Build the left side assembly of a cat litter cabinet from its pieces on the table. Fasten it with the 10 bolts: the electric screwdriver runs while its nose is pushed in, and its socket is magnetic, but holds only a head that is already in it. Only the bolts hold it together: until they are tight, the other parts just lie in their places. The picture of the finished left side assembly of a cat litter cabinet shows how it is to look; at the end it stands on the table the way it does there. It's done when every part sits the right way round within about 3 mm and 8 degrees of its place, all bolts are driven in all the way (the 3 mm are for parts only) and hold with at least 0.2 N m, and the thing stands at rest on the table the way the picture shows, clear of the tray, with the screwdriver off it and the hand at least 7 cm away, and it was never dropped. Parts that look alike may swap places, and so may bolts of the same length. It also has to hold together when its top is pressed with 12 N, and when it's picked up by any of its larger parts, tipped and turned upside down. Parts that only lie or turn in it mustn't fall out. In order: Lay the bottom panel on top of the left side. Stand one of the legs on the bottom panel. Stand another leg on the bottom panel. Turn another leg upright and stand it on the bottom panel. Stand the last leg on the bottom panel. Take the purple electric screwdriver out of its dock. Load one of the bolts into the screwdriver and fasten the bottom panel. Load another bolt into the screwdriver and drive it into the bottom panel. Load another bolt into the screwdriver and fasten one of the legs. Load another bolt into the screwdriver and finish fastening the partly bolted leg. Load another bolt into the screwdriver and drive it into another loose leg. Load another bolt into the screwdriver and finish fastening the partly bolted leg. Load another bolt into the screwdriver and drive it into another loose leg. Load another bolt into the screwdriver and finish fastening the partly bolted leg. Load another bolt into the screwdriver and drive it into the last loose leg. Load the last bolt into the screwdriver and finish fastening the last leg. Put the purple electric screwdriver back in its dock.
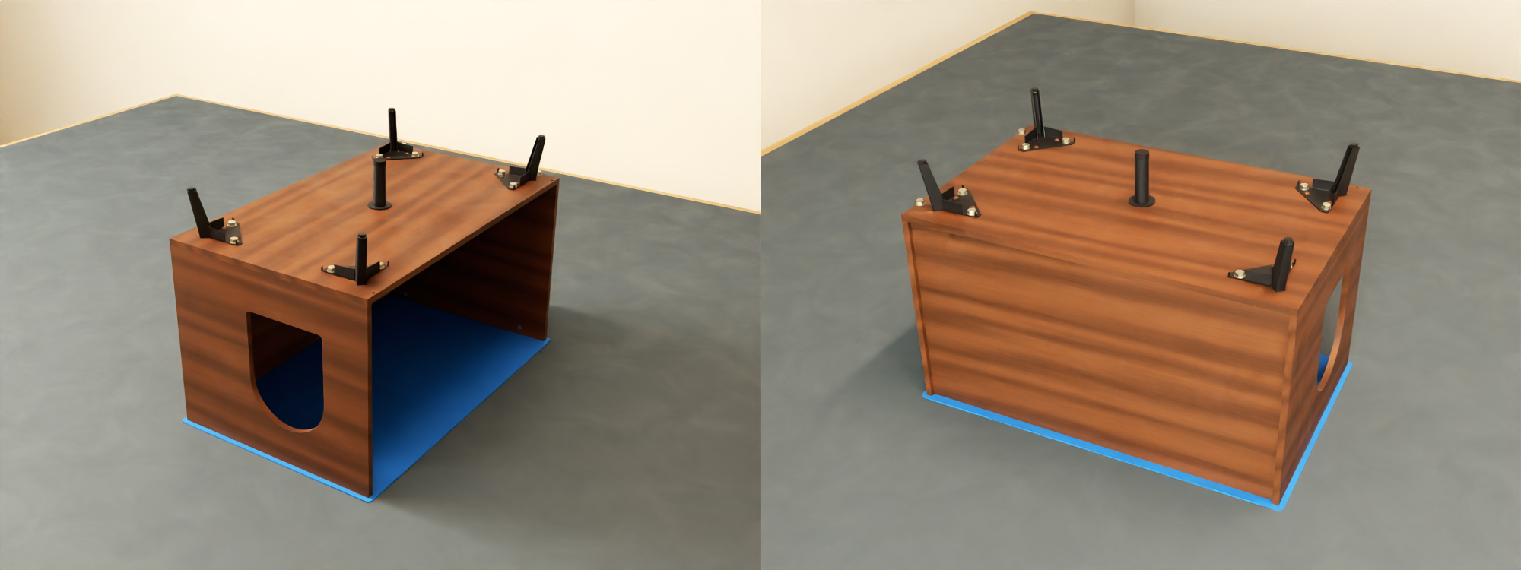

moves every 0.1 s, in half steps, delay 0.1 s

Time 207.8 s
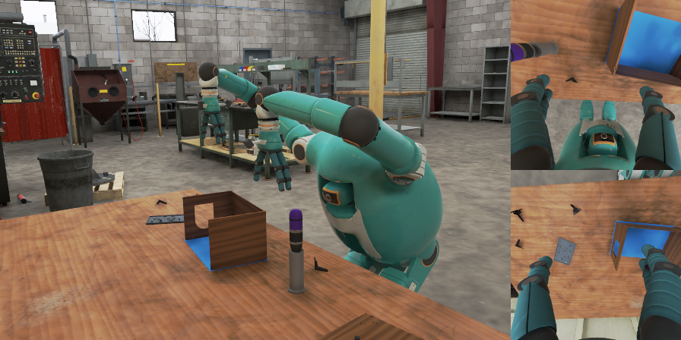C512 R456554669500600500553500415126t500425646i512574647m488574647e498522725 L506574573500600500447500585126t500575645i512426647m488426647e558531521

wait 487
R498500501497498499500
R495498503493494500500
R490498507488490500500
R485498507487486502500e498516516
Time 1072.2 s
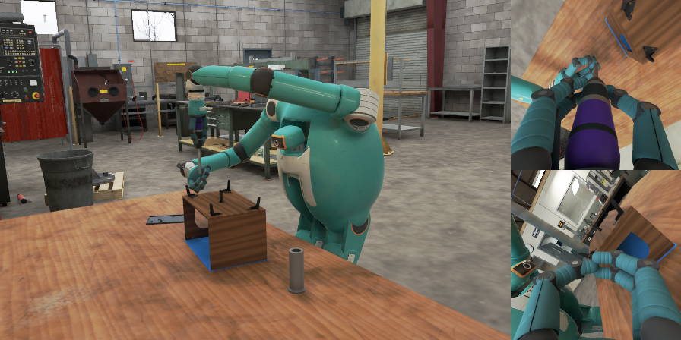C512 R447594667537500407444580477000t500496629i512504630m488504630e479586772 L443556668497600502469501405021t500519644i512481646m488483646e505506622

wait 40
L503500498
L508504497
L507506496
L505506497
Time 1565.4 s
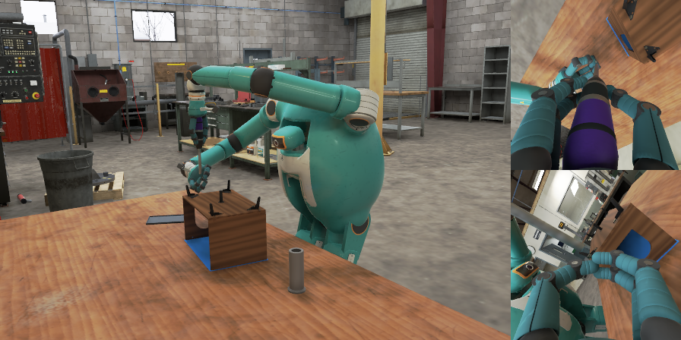C512 R447594668537500407446582478000t500495628i512503630m488503630e472575777 L444556668497600504469502405021t500520644i512481646m488483646e504506621

hold
hold
L500498500
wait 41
L503500501
L509502499
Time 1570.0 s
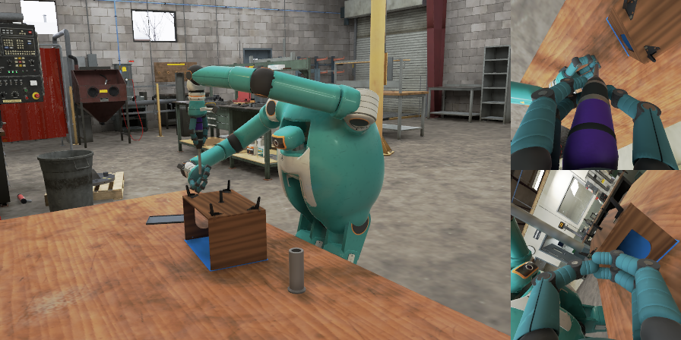C512 R447594667537500407446582478000t500495628i512503630m488503630e472575777 L443556668497600504469502405021t500520644i512481646m488483646e504506621

L511504498
R500500500 L509504499
L504504499
L502504499
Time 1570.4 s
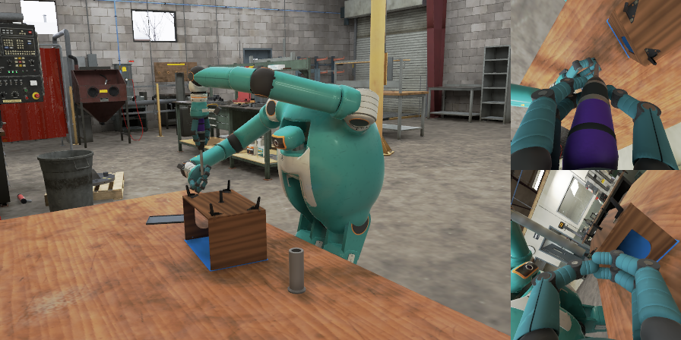C512 R447594668537500407446582478000t500495628i512503630m488503630e472575777 L445558668497600504469502405021t500520644i512481646m488483646e505506618

hold
hold
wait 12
L500500500
L502502499
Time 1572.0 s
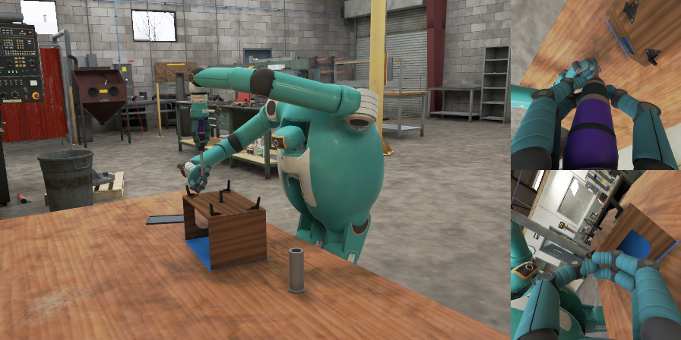C512 R447594668537500407446582478000t500495628i512503630m488503630e472575777 L445558668497600504469503405021t500520644i512481646m488483646e505506618

L502504499
L500502500
L500502500500514500500
L500500500500536500500
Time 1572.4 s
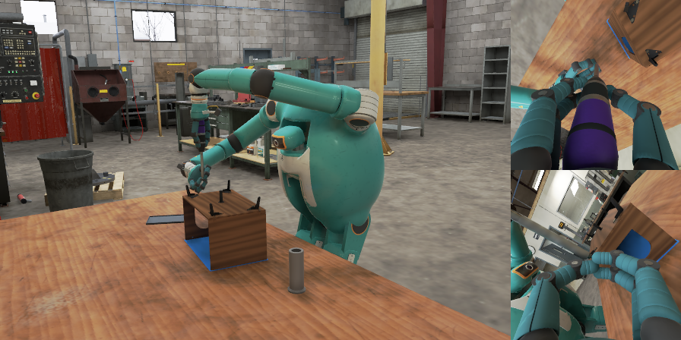C512 R447594668537500407446582478000t500495628i512504630m488503630e472575777 L445559668497600504468502405021t500520644i512481646m488483646e504506618

L500498500500550500500i500526488
L501498502500554500500
L499498503500556500500
L499498503500556500500
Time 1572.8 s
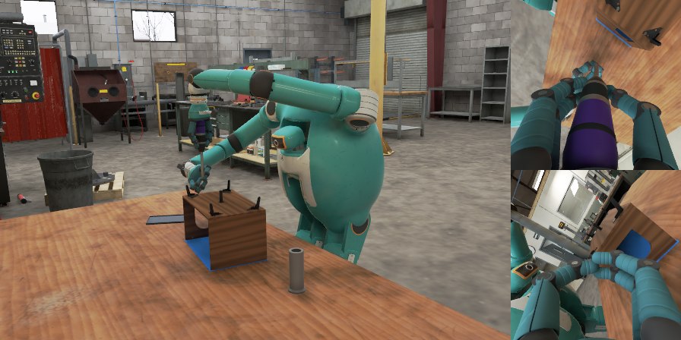C512 R447594668537500407446582478000t500496628i512503630m488503630e472575777 L446559668498600505436503423021t500520644i512481646m488483646e504508618

L500498500500554500500
L502498499500554500500
L503498501500554500500
Rm500497499 L503498501500554500500
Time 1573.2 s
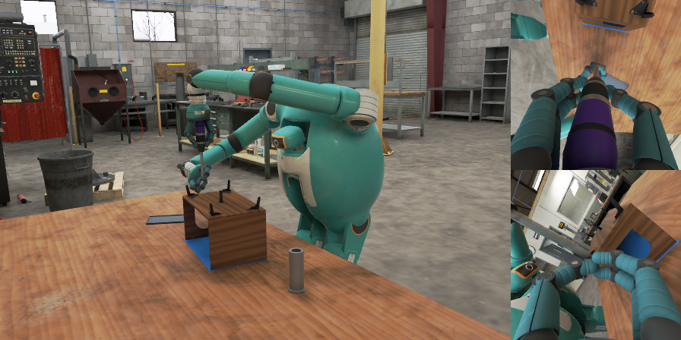C512 R447594668537500407446582478000t500496628i512503630m488503630e472575777 L446559668500600505411503455021t500520644i512481646m488483646e504509619

L503500501500554500500
L501500502500554500500
L498500501500554500500
L498500501500556500500
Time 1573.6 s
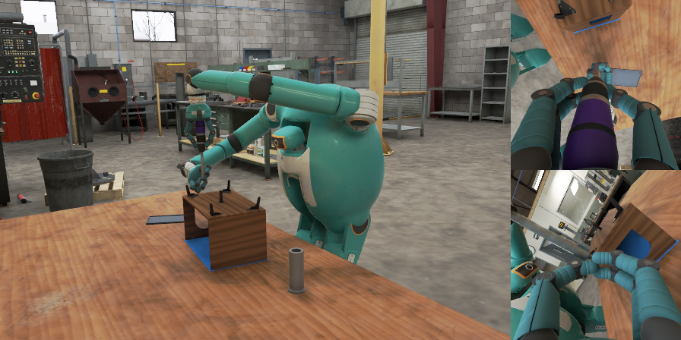C512 R447594668537500407446582478000t500496628i512503630m488503630e472575777 L446559668502600505400503494021t500519644i512481646m488483646e503510620

L500500500500554500500
L503498501500554500500
L503498501500554500500
L501496502500554500500
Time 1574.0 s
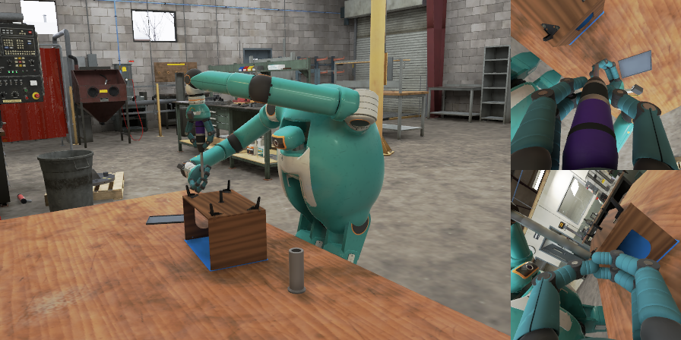C512 R447594667538500407446582478000t500496628i512503630m488503630e472575777 L446560668504600504406502534021t500520644i512481646m488483646e503511622

L500498500500542500500
L500498500
hold
L502494499500500500500
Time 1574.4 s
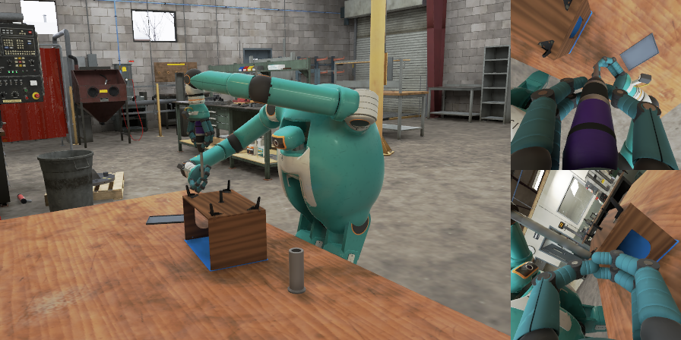C512 R447594668537500407446582478000t500496628i512503630m488503630e472575777 L446560668504600503416502555021t500520644i512481646m488483646e503511623

hold
L500492500
hold
hold
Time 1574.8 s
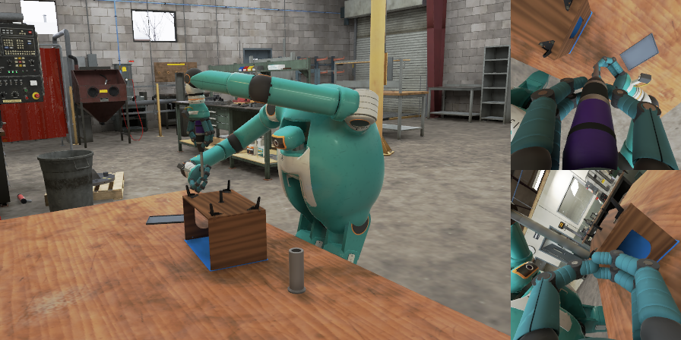C512 R447594667537500407446582478000t500495628i512503630m488503630e472575777 L446559668504600503416502555021t500520644i512481646m488483646e503511623

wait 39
Rt500501499i500500499m500500499
Rt500496500i500505500m500504500
Rt500493501i500508501m500508501
Rt500493502i500508501m500507501
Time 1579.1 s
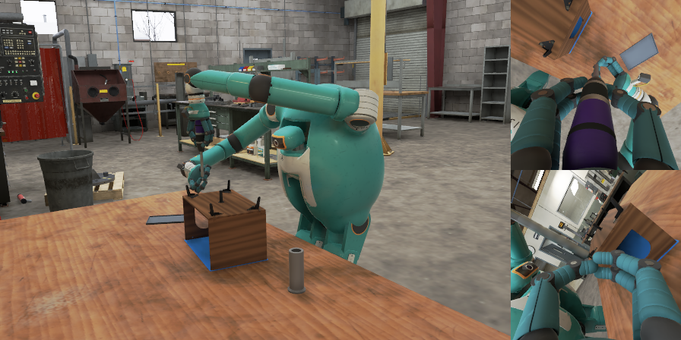C512 R447594668537500407446582479000t500493628i512506630m488505630e472575777 L446559668504600503416502555021t500520644i512481646m488483646e503510623

Rt500495501i500505501
Ri500502500
Rt500499500
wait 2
L500496500
L502488499
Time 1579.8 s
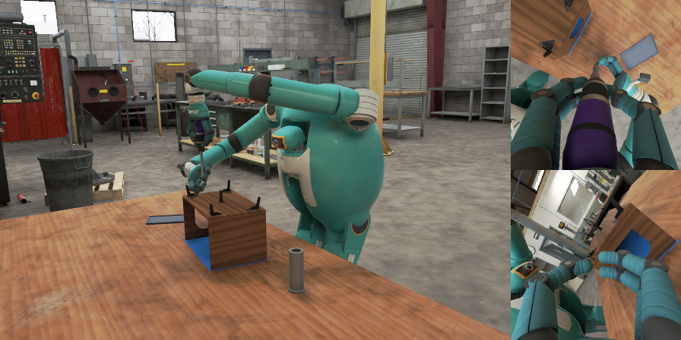C512 R447594668537500407446582478007t500487630i512512631m488511631e472575777 L446559668504600503416502555021t500520644i512481646m488483646e503510623

L502476499
L500466500
L499464498
L500474493500494500500
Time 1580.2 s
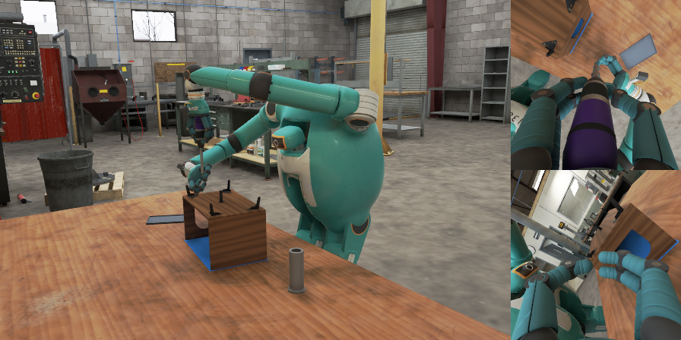C512 R447594667537500407446582478007t500487630i512512631m488511631e472575777 L446555668504600503416502555021t500520644i512481646m488483646e504508624

R499500503t500502500i500498500m500498500 L498486487500486500500
R494500513t500502499i500499499m500498499 L499492479500476500500
R485498531t500503498i500498499m500497498 L497496473500468500500
R477490556t500502499m500499499e504474524 L495498470500464500500
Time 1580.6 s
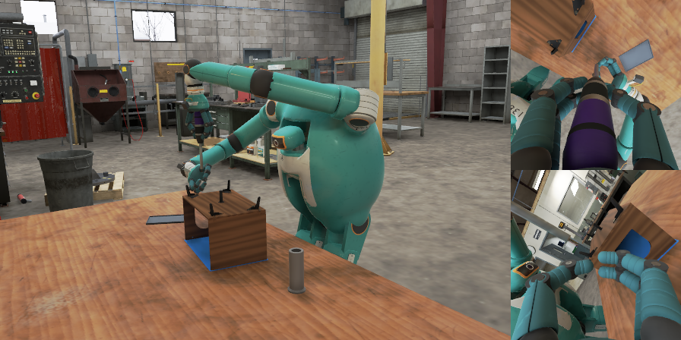C512 R447594669537500407446582478005t500488629i512511630m488510631e472575777 L446551666504600503411502546021t500520644i512481646m488483646e504506623

R470480575t500499500i500500501m500501500 L495498470500464500500
R467468581t500498501i500501501m500502501 L496498472500462500500
R469458577m500502501 L496498472500462500500
R475462561i500501500 L498498471499464498500
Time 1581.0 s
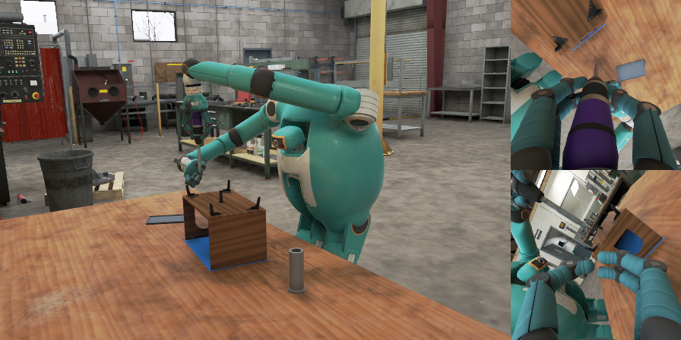C512 R441590683537500407446582479004t500489629i512510630m488510630e474568783 L445551659503600504402502520021t500520644i512481646m488483646e505506617

R481474544 L496498469499464498500
R490486521 L496500469500464500500
R497494507 L496500469500464500500
L496498469500464500500
